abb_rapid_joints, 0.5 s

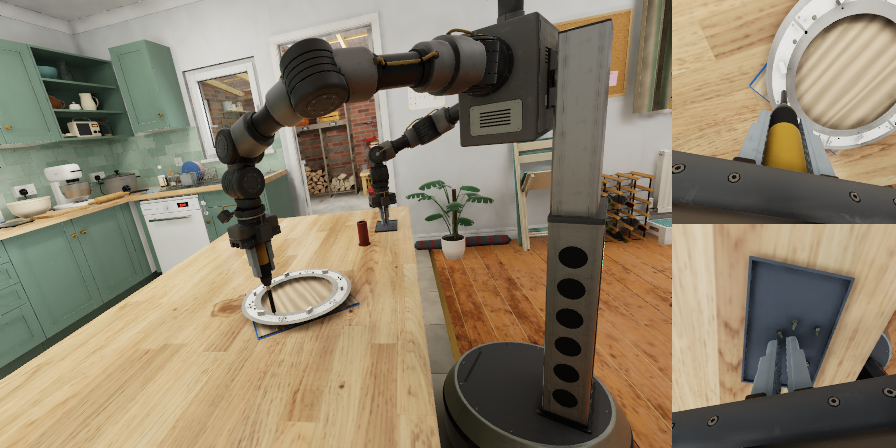R joints 67 4 -91 49 -73 -12 -10, 571 -97 26, -4 3 -100, -61 -80 0, 8. L joints 95 70 -121 73 -65 10 -86, 436 652 152, -1 -1 -100, 0 -100 1, 30. Torso joints 805. Base. Camera -186 1061 440, 65 -71 -28, -76 -63 -15
T_ROB_R: MoveAbsJ [67.3,4.5,-90.9,48.9,-73.3,-12.1,-10.4], vmax, fine, tool0;
T_ROB_R: g_MoveTo 7.9;
T_ROB_L: MoveAbsJ [95.4,70.4,-121.4,72.6,-65.4,9.7,-86.4], vmax, fine, tool0;
T_ROB_L: g_MoveTo 30.2;
Set_torso [804.9];
Set_base [0.0,0.0,0.0];

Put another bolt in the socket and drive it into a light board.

T_ROB_R: MoveAbsJ [66.7,3.6,-91.5,46.9,-72.1,-11.8,-11.6], vmax, fine, tool0;
T_ROB_R: g_MoveTo 9.0;
T_ROB_L: MoveAbsJ [94.8,70.6,-121.3,73.1,-64.8,9.4,-86.0], vmax, fine, tool0;
T_ROB_L: g_MoveTo 1.3;
